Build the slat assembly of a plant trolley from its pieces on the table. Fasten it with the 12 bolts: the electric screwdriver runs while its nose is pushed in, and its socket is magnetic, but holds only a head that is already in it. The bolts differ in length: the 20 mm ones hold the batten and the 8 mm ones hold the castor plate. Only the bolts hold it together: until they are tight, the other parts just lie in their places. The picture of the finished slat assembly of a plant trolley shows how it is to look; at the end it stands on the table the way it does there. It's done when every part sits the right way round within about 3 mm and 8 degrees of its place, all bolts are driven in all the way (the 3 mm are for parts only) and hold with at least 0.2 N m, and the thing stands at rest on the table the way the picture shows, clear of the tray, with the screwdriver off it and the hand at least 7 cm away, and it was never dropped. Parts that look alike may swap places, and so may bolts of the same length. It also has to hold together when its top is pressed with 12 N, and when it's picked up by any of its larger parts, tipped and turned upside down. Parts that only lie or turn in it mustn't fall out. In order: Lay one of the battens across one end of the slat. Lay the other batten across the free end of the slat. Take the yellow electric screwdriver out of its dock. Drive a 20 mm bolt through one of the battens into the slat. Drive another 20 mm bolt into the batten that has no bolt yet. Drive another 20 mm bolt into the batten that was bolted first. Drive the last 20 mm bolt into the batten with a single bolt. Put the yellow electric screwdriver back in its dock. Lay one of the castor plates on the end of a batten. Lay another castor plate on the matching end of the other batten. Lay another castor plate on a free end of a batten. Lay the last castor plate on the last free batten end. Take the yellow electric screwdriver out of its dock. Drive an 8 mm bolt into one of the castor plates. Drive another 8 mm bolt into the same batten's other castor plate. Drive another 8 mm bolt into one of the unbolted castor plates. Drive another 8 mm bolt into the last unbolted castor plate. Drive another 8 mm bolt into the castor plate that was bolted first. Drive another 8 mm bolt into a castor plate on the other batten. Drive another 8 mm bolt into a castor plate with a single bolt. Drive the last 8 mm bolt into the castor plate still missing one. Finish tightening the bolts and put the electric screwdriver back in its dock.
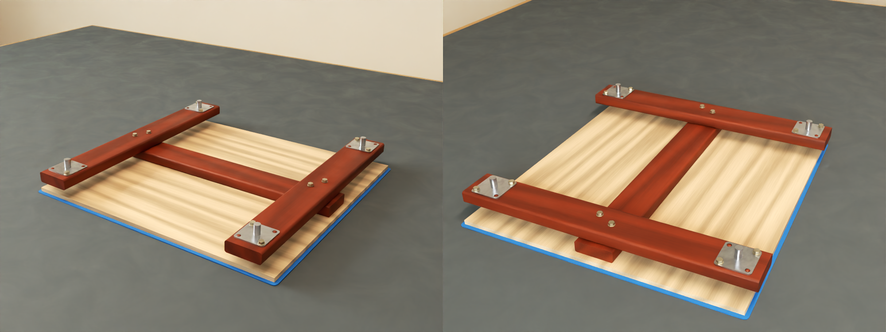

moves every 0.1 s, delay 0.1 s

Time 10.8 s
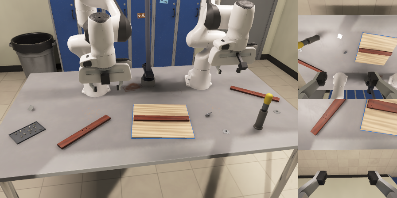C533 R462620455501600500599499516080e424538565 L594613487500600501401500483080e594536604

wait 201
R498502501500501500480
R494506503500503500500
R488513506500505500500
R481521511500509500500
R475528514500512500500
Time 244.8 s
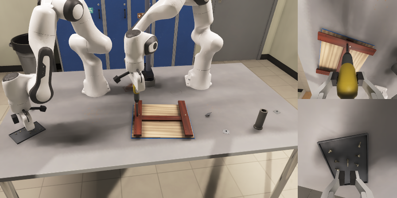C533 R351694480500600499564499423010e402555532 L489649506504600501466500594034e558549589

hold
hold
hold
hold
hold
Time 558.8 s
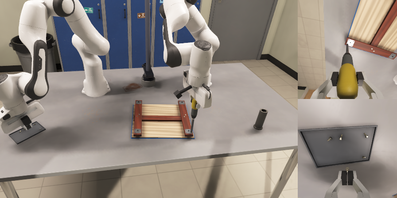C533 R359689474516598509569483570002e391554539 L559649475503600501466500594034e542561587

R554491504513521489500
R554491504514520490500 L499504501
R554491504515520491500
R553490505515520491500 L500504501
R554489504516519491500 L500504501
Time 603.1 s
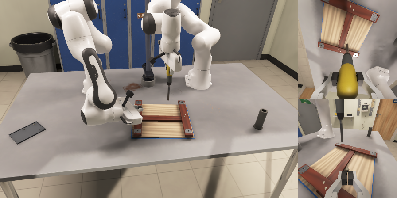C533 R497667490587514548548500412002e418561524 L527626513503600502466500594034e533569633

L465480471
L465480471
L466479471
L468482473e496501467
L470487477
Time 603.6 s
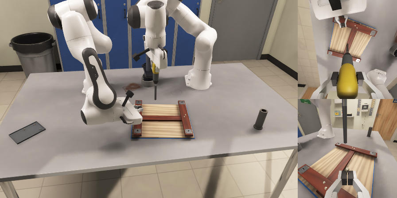C533 R497667491587514548548500412002e418561524 L509616498504600502466500594034e530568615

L473494482
L477499488
L482503492
L488503495500500500500
L494502498
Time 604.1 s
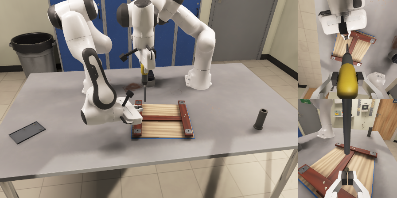C533 R497667490587514548548500412002e418561524 L498615491503600502466500594034e529570606

hold
L499500500
hold
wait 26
L498501499
L496504497
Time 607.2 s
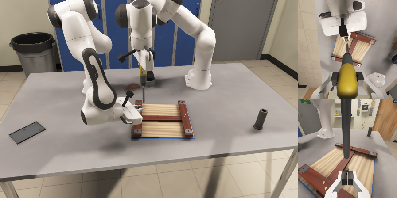C533 R497667490587514548548500412002e418561524 L497615491503600502466500594034e529570606

L494506496
L494505496
L497505497
L499505499e497505500
L500504500
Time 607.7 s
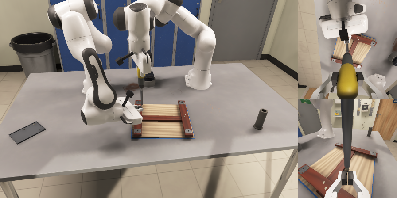C533 R497667491587514548548500412002e418561524 L495618490504600502466500594034e528571604

L500504501
L500504500
L500506501
L500507501
L500508501
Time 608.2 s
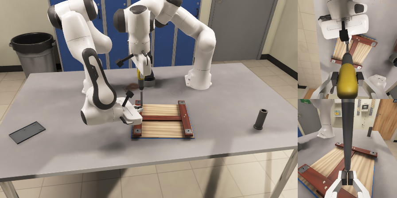C533 R497667491587515548548500412002e418561524 L495621490503600501466500594034e527573604

L500507500
hold
hold
hold
R500498500 L500500500
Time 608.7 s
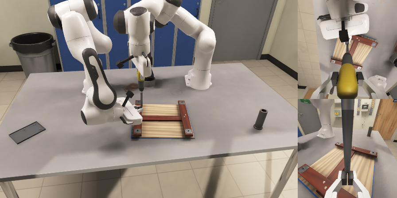C533 R497667491587515548548500412002e418561524 L495622490503600502466500594034e527573604

L500497500
hold
hold
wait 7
L499500500
hold
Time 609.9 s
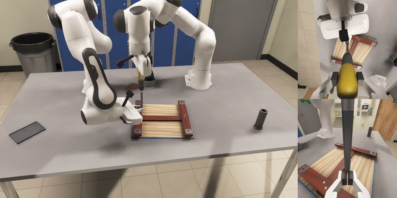C533 R497667491587515548548500412002e418561524 L495621490504600502466500594034e528573604

hold
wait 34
L500499500
R500500500500500500514
R500500500500500500508
hold
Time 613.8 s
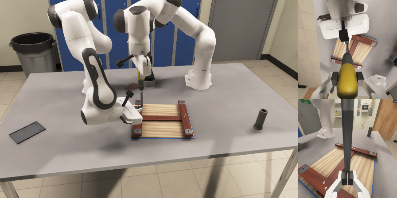C533 R497667491587514548548500412004e418561524 L495621490504600502466500594034e527573604

hold
hold
hold
R499500500 L500498500
R496500498 L500494500
R491499495 L500492499
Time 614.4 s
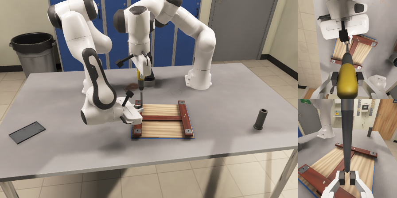C533 R496667490587514548548500413010e417561524 L495620490503600502466500594034e528572604

R484498491500500501500 L498496496
R477497489501500502500 L494504493
R469498490502501505500 L490518488
R462502492504502510500 L488531484e492518485
R456505495505503515500 L487539483500500501500
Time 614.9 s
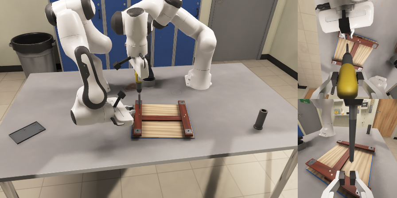C533 R485666486586518547547504412010e415559525 L492624486504600502466500594034e527574600

R452508497506504519500 L488539484
R449510499507505521500 L491534488
R448510500507505521500 L494527492e494515494
R447510500507506521500 L497517496
R447509499506508521500 L500510498
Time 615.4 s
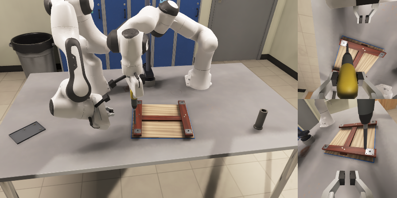C533 R456671484579544543531532410010e411552534 L487642479503600502466499594034e523584593

R447509499506509521500
R448509499505509521500
R448510500505509521500
R449509500504510520500
R448509500504511520500
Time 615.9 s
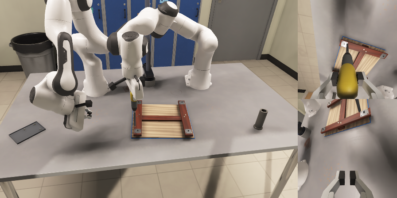C533 R431675484567565536503546411010e410549539 L487643479503600502466499594034e523585593

R447509501503512520500
R447510500502513520500
R448509499502513519500
R449509499502514518500
R448510499501515518500
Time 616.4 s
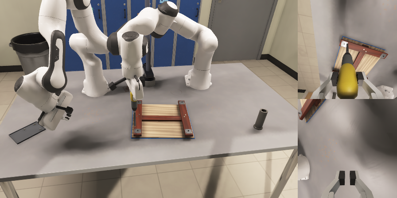C533 R400680483547585524462544419010e407547543 L487643479503600502466499594034e523584593

R447510499499515518500
R447509498499515518500
R448509498498516518500
R449509499497516517500
R448510499497516516500e490506494
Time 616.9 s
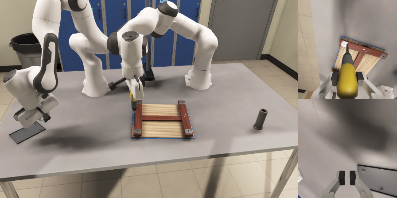C533 R372685483524596512429526434010e404548542 L487643479503600502466499594034e523584593

R447510499496517516500
R449510499495516515500
R455510499495514513500
R465512499496511510500
R477514499497508507500
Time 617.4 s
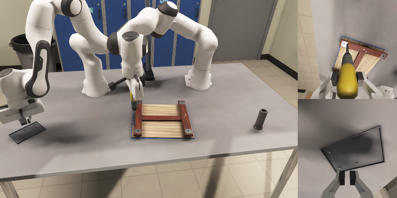C533 R348690482503600501410503456010e399553536 L487643479503600502466499594034e523584593

R489512499498504504500
R496509499
hold
hold
hold
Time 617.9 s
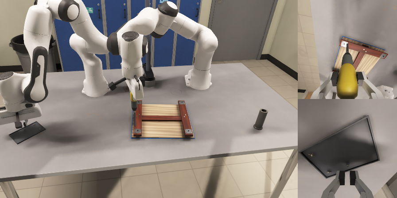C533 R345694482500600499409499459010e397556533 L487643479503600502466499594034e523584593

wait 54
R500501500500500500505 L500500500
R500503500 L500502500
R500506500500499500500 L501505500
R500509500500498500500 L501506499
R500510501500498500497 L500506499
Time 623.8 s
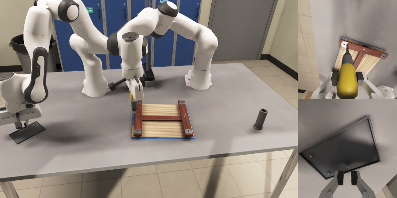C533 R345695482500600499409499458015e397556533 L488644479503600502466499594034e523585593

R500508501 L500504499
R499505500 L500503500
R499504500 L500501499
R500504500 L499501499
R500503500 L500500500
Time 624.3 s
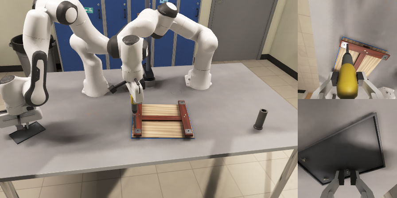C533 R344699482500600499410499457012e396559531 L488647479503600502466499594034e523586592

R500502500 L501500501
L501500501
R500501500 L501500501
L500500501
R500501500500500500495 L498500501
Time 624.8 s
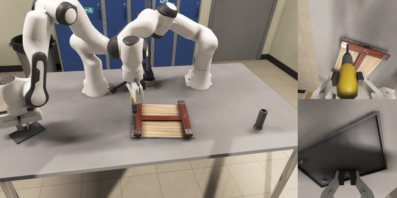C533 R344700482500600499410499457012e395559530 L488648479503600501466499594034e523586593

L499500500
L500500499
hold
L500500500
hold
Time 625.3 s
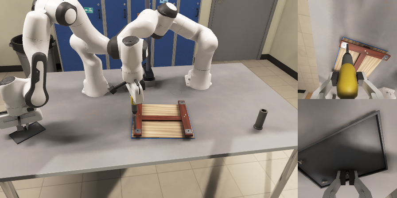C533 R344700482499600499410499457007e395560530 L488648479503600502466499594034e523586592

L500500500
hold
hold
hold
hold
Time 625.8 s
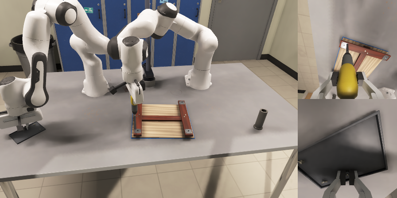C533 R344700482499600499410499457007e395560530 L488648479503600502466499594034e523586592

hold
L500501500
L500502500
hold
hold
hold
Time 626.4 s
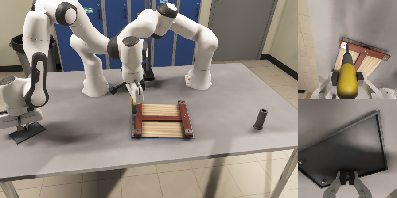C533 R344700482499600499410499457007e395560530 L488648479503600502466499594034e523586592

hold
hold
hold
hold
L501501500
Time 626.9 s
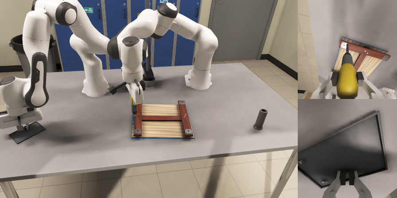C533 R344700482499600499410499457007e395560530 L488648479503600502466499594034e523586592

hold
L502500500
hold
hold
L500500500
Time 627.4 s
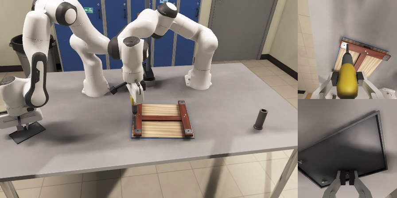C533 R344700482500600499410499457007e395560530 L488648479502600501466499594034e523586593

hold
L499501501
hold
hold
hold
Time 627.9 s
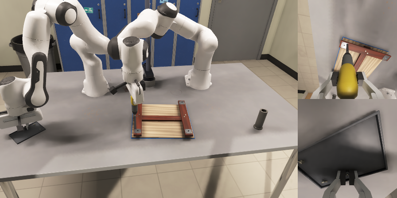C533 R344700482499600499410499457007e395560530 L488648479503600501466500594034e523586593

hold
hold
R500499500
R500497500 L500502500
R501496499 L500503500
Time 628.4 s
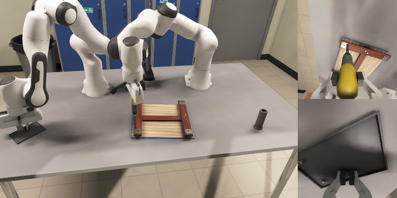C533 R344700482500600499410499457007e395559530 L488648479503600501466500594034e523586593

R503495497 L500504501500500500500
R505496496 L500505501
R506497494
R506500495 L501505500
R504502496
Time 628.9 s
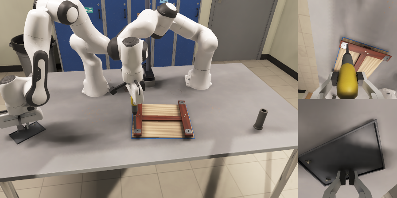C533 R347698480500600499410499457007e397558530 L488649479503600501466500594034e523586593

R501505499
R500504500 L500504501
R500503500
R500502499
R500502500500500500505 L500505500
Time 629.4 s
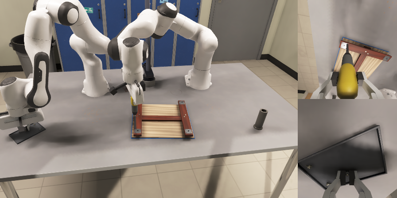C533 R347699479499600499410499457007e397560529 L488649479503600501466500594034e522586593

hold
hold
hold
hold
hold
